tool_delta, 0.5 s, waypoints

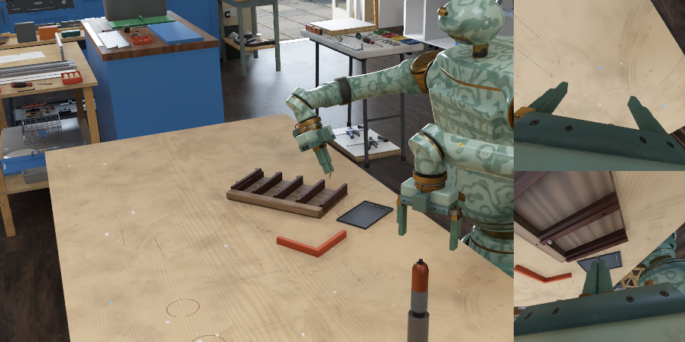R 165 736 1795, 32 87 -37, 71 4 70, 2. L 329 695 1282, 0 100 0, 76 0 -65, 110. Base. Camera 1598, -2 38 93, 100 6 0

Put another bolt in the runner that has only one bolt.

R566523484497470504499 L500500500500500500501 B500500500
